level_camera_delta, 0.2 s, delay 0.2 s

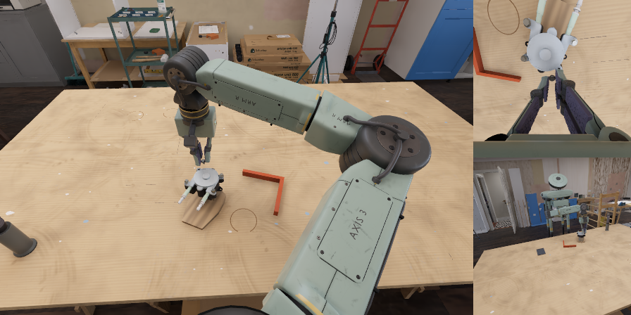R -90 424 458, 1 99 10, -100 0 7, 11. Base. Camera 557, 0 68 73, 100 0 0

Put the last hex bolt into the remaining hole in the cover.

R483506497497449500489
